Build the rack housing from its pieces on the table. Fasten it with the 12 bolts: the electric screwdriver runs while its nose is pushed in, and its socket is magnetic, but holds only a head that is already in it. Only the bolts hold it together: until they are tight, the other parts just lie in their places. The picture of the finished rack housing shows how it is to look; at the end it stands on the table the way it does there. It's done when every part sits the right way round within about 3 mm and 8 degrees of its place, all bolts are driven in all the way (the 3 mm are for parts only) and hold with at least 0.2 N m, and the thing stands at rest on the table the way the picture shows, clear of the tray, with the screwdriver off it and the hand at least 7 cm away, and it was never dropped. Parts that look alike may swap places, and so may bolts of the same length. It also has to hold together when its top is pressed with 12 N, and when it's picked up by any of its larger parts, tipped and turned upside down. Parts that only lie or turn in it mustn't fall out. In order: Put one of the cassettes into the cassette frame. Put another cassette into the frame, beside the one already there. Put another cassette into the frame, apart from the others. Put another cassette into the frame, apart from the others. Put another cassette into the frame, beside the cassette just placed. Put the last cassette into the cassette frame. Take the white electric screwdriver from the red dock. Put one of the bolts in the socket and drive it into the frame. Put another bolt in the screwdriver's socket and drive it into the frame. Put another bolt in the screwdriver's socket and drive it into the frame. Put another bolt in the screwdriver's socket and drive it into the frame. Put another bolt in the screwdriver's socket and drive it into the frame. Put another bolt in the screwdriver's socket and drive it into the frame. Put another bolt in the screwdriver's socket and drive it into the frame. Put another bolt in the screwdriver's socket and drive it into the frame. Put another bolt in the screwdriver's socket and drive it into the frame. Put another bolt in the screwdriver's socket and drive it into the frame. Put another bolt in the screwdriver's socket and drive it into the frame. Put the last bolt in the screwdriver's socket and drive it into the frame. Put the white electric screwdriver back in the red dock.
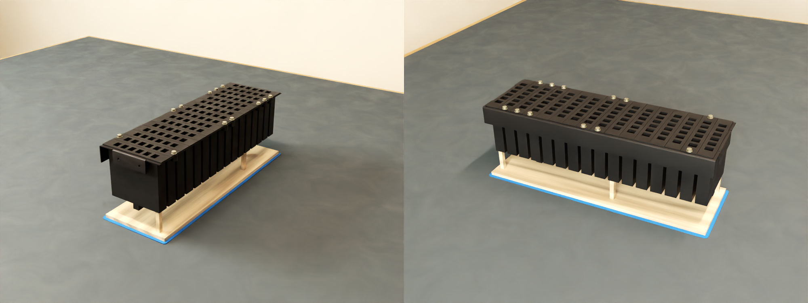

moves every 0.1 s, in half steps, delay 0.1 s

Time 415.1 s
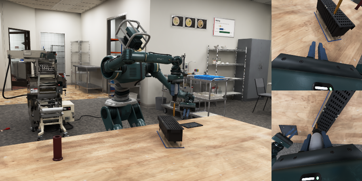C508 R564560634499600500430499429035e489499631 L590603665468556423408501539011e589572781

L516520532540552473500
R500502500 L520520533539552467500
R500502500 L524520533535554462500
L528520534532554458500
R500500502 L528518534528554455500
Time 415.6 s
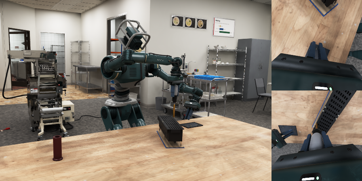C508 R564561633499600500430499429035e489500631 L595609674462587469439501579011e597560764

L528518530522552454500
L529518526516550456500
R500498500 L524520519511540463500
L516524514507526475500
L507522507504514486500
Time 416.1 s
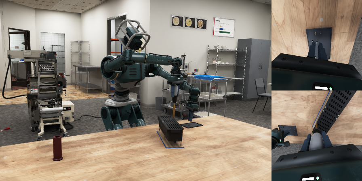C508 R564561634499600500430499429035e489500631 L602614681494600499482500598011e599554757

L502518502e500498498
L500510500
hold
hold
hold
hold
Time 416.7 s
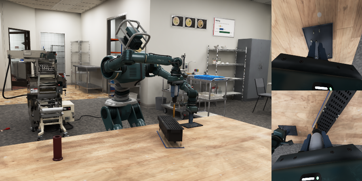C508 R564561634499600500430499429035e489500631 L603618682499600501488499599011e599554757

hold
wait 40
L498502500
R500500500 L496504499
R500504500 L490508499
R498506500 L486512498500498498500
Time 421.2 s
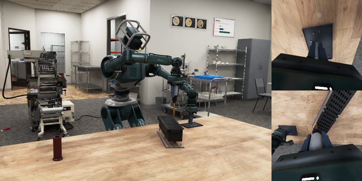C508 R564562634499600500430499429035e489500631 L603619682499600501488499599011e599555757

R498510500 L488516498
R498512500 L492516497500498500500
R498512500 L498512498
R498512500 L500508500
R500512500 L500506500
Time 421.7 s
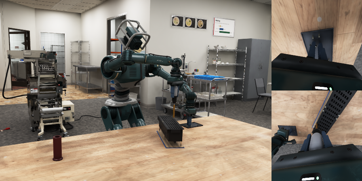C508 R564562634499600499430499429035e489500631 L601622682500600501486499599011e598556756

R500512500 L500504500
L500502500
R498512500 L500502500500500500497
hold
hold
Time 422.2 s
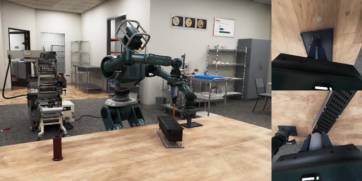C508 R564563634499600499430499429035e489501631 L600623682500600501486499599007e597557756

R500512500500500502500 L500502498500500500497
hold
R498510500
R498510500 L500502500500500500507
hold
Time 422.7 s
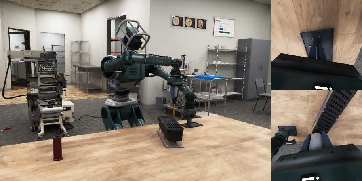C508 R564563634499600499430499429035e489501631 L600623682500600501486499599006e597557756

hold
R498512500
hold
hold
hold
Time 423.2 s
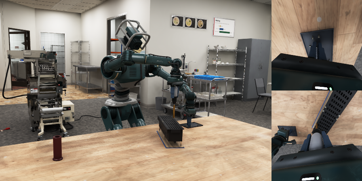C508 R564563634499600499430499429035e489501631 L600623682500600501486499599006e597557756

R498512500
hold
R498512500
hold
R498512500
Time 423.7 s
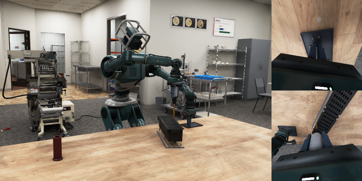C508 R564563634499600499430499429035e489501631 L600623682500600501486499599006e597557756

hold
hold
hold
hold
hold
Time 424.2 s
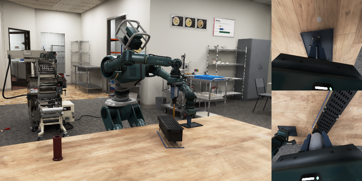C508 R564564634499600499430499429035e489501631 L600623682500600501486499599006e597557756

hold
hold
hold
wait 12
R500508502 L502500498
R500502502 L500496500
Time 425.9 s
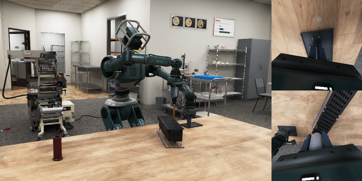C508 R564564634499600499430499429035e489501631 L600623682500600501486499599006e597557756

R500492500 L500494500
R500482500 L498494502500502500500
R500476500 L498498504
R500476502 L498502504500502500500
R500488502 L498506504
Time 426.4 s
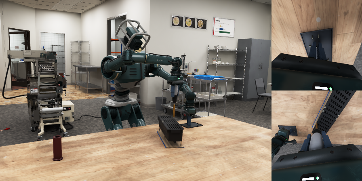C508 R564560633499600499430499429035e489500631 L600622682500600501487499599006e598557757

L498506502500500500514
L498504500500500500505
R500498500
L500500500
hold
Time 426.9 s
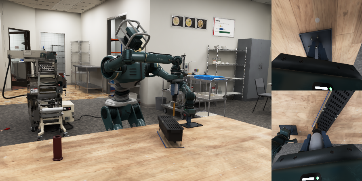C508 R564559634499600499430498429035e489499631 L600623682500600501488499599011e597557757

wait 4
L502500500
L504500501
L510498501
L516496502
L518496502
L516498502
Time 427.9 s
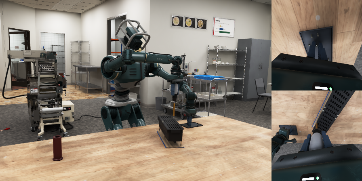C508 R564559634499600499430498429035e489499631 L602622683500600501488499599011e598557757

L512498502
L508498501
L504498501
hold
hold
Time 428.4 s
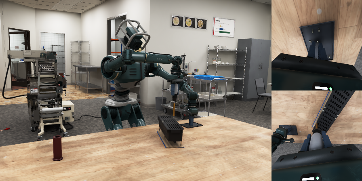C508 R564559634499600499430498429035e489499631 L605622683500600501488499599011e598556758

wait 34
L500502500500502500500
L500504500
L500504500500504500500
L500504500
L500504498
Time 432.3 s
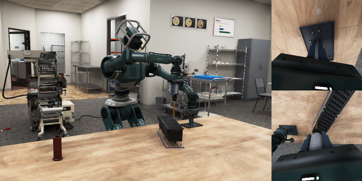C508 R564559634499600499430498429035e489499631 L605622683500600501490499599011e598556757

hold
L500502500
L500502500500500500497
hold
L500502500500500500497
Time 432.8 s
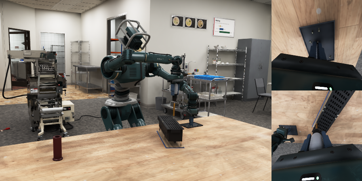C508 R564559634499600499430498429035e489499631 L605623683500600501490499600006e598556757

hold
hold
hold
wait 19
R500498502
R496492514e496488501 L498496502
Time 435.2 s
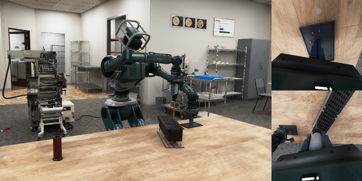C508 R564559634499600499430498429035e489499631 L605623683500600501490499600002e598556757

R490486529 L494490501499498504500
R481478554 L480476495498496514500
R474474575 L461468491496494528500
R471468585e485466506 L437464486492490543500
R470468589 L421464484491486555500
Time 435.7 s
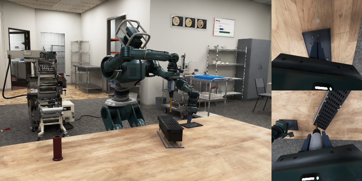C508 R559554647499600499430498429035e486495631 L598617681485599498487500599002e598556758

R471472587 L414460481488486559500
R472478579 L410458476488486561500e487524506
R478494558 L411456474486486563500
R487510535 L413454475482484564500
R496516516 L413454475480484562500
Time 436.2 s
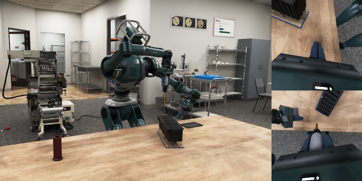C508 R552550667499600499430498429035e485488634 L574606675435574481473500596002e595562759

R499514506 L416454477480486558500
R500508500 L424456480481488556500
R502504500e500496502 L434460481481488550500
R502502500 L451472486485490536500
R500500500 L471484492489494523500
